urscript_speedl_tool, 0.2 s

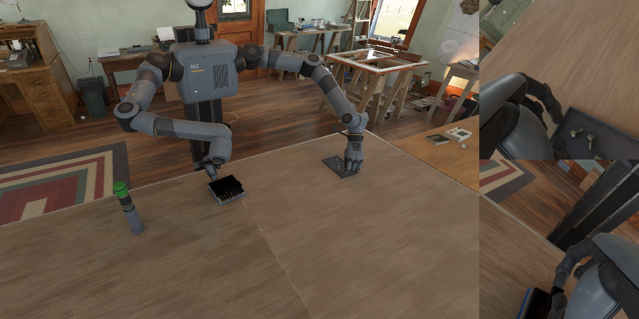R -127 647 744, 0 100 0, -36 0 93, 0, tips 17 34 107, 25 55 109, 6 45 63, -14 43 57. L 485 698 837, -1 100 0, 12 0 99, 5, tips 17 -31 108, 25 -61 109, 6 -44 75, -13 -40 67. Base. Camera 722, -1 60 80, 100 2 0

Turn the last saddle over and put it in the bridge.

speedl(in_tool([-0.213, 0.063, 0.017, 0.01, 0.00, 0.10]), a=5) # right
rq_move(254) # right
set_thumb([0.000, 0.000, 0.000]) # right
set_index([0.000, 0.000, 0.000]) # right
set_middle([0.000, 0.000, 0.000]) # right
set_ring([0.000, 0.000, 0.000]) # right
speedl(in_tool([0.000, 0.000, 0.000, 0.00, 0.00, 0.00]), a=5) # left
rq_move(243) # left
set_thumb([0.000, 0.000, 0.000]) # left
set_index([0.000, 0.000, 0.000]) # left
set_middle([0.000, 0.000, 0.000]) # left
set_ring([0.000, 0.000, 0.000]) # left
set_base([0.000, 0.000, 0.00])
